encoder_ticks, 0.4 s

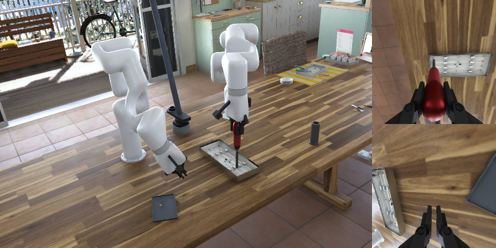R joints -5 -2 2 147 44 38 -30, 453 -285 95, 12 42 -90, -11 -89 -43, 8. L joints 35 30 5 72 -2 78 -56, 543 -56 259, -1 -1 -100, -100 10 1, 35. Camera 1476 -857 920, -76 46 -46, 55 83 -8
1991,2022,2072,3715,2548,2480,1701,8,2442,2384,2108,2867,2029,2940,1410,35

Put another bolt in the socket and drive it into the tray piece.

1968,2042,2061,3690,2455,2473,2081,9,2441,2394,2104,2913,2026,2887,1430,0
